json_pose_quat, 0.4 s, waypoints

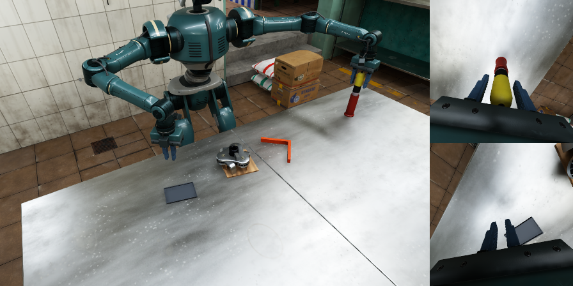R 460 -320 93, 0 0 -100, 58 81 0, 17. L 455 625 174, 0 0 -100, -97 -24 0, 53. Base. Camera 1295 -501 806, -72 32 -62, 43 90 -3
{"right": {"position": [0.460, -0.320, 0.093], "rotation": [0.001, 0.305, 0.952, -0.002], "gripper": 0.017}, "left": {"position": [0.455, 0.625, 0.174], "rotation": [0.002, 0.789, -0.615, 0.001], "gripper": 0.053}, "base": [0.000, 0.000, 0.000]}

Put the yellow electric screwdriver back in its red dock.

{"left": {"position": [0.455, 0.624, 0.206], "rotation": [0.001, 0.789, -0.614, 0.000]}}
